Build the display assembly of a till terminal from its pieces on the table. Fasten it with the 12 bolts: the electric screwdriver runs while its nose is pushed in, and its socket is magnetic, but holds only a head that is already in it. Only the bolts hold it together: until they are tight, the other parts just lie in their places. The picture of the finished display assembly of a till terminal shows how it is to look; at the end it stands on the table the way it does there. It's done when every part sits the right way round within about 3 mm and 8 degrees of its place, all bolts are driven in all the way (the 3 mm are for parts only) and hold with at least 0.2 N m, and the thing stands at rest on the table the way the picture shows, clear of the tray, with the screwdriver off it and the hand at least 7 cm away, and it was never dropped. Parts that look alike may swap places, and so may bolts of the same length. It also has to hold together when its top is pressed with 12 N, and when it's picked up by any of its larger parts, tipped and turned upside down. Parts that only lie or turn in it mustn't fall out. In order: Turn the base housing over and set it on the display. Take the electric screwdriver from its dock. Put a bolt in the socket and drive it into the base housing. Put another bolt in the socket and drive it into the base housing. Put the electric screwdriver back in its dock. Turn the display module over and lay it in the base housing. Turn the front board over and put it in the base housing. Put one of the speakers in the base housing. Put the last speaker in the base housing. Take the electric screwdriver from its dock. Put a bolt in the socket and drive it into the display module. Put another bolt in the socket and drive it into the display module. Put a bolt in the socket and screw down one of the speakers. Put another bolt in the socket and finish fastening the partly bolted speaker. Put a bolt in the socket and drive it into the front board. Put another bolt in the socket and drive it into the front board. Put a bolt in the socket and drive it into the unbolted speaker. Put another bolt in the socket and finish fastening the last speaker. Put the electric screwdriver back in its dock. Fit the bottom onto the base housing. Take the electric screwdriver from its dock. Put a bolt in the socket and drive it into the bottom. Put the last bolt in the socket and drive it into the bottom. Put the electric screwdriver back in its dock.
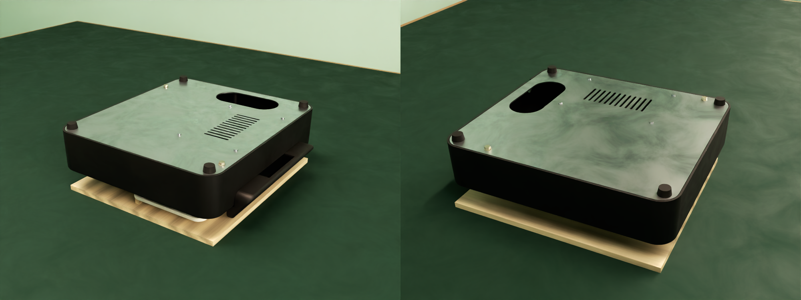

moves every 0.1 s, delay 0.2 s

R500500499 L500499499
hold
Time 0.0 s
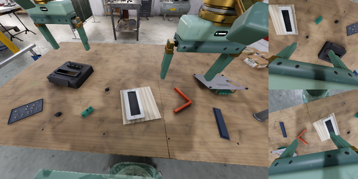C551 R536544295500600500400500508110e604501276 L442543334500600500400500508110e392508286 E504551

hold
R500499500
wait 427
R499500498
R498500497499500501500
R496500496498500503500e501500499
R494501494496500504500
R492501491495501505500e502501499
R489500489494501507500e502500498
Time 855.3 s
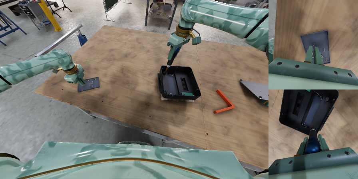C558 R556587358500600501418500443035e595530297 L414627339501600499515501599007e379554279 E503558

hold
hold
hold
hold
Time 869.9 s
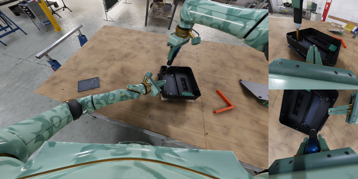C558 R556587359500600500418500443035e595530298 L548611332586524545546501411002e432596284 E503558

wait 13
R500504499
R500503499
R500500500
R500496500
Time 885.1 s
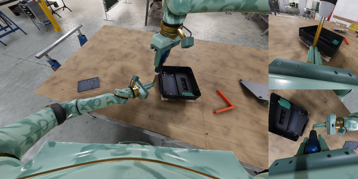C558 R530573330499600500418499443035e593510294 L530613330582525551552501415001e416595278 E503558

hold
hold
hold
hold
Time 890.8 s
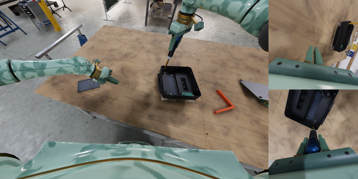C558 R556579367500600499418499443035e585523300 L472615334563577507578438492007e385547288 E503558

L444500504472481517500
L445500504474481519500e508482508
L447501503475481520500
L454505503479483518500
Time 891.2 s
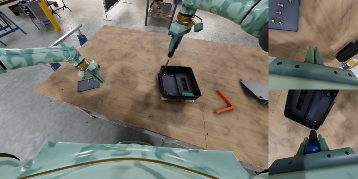C558 R556579367499600499418499443035e585523300 L449614335545588487585462537007e384540288 E503558

L463512501484486515500e511505510
L475519501489490511500
L485523500494495507500
L493521500
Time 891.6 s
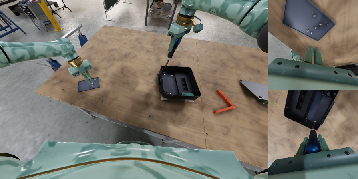C558 R556580367499600499418499443035e585524300 L431619337530591471578495562007e388538292 E503558

L497515500499500501500
L499508500
hold
hold
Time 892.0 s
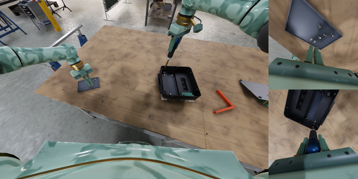C558 R556580367499600499418499443035e585524300 L429627337527591467577500564007e392543294 E503558

L500499499
hold
hold
hold
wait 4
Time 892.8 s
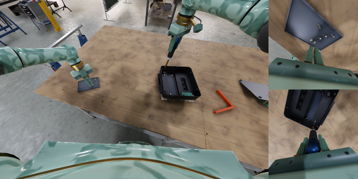C558 R556580367499600499418499443035e585524300 L429627337527591468577500564007e392543295 E503558

hold
hold
hold
hold
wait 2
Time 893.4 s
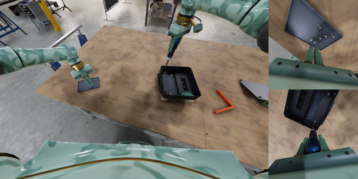C558 R556580367499600499418499443035e585524300 L429627337527591468577500564007e392543295 E503558

hold
hold
hold
hold
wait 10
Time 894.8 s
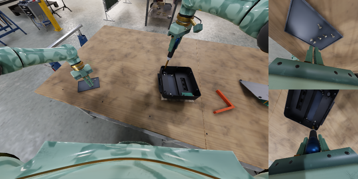C558 R556580367499600499418499443035e585524300 L429627337527591468577500564007e392543295 E503558

hold
hold
hold
hold
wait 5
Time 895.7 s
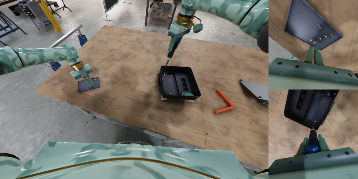C558 R556580367499600499418499443035e585524300 L429627337527591468577500564007e392543295 E503558

hold
hold
hold
hold
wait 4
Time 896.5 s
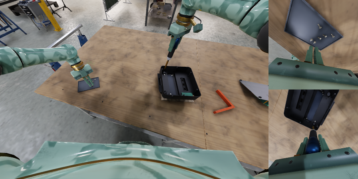C558 R556580367499600499418499443035e585524300 L429627337527591468577500564007e392543295 E503558

hold
hold
hold
hold
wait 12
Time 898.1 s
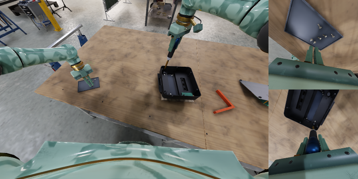C558 R556580367499600499418499443035e585524300 L429627337527591468577500564007e392543295 E503558

hold
hold
hold
hold
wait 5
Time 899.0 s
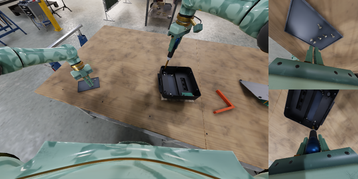C558 R556580367499600499418499443035e585524300 L429627337527591468577500564007e392543295 E503558

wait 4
R500499499
R501501499
R502503499
R501504499
R500504499
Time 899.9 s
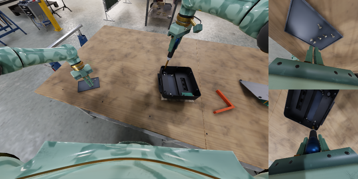C558 R556580367499600499418499443035e585524300 L429627337527591468577500564007e392543295 E503558

R499504499
R500504499
R500504499
R500504500
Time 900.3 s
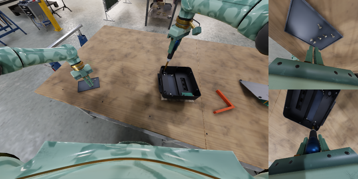C558 R556583367500600499418499443035e586525300 L429627337527591468577500564007e392543295 E503558

R499504500
R499503500
R500501499
R500498499
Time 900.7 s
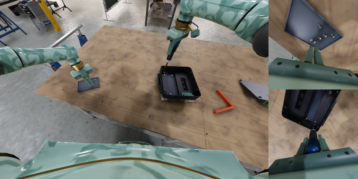C558 R556585367499600499418499443035e585527301 L429627337527591468577500564007e392543295 E503558

hold
hold
hold
hold
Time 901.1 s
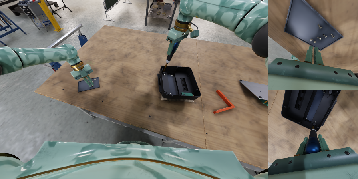C558 R556585367499600499418499443035e585527301 L429627337527591468577500564007e392543295 E503558

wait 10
R500499499
R500502499
R500505499
R500507499
hold
hold
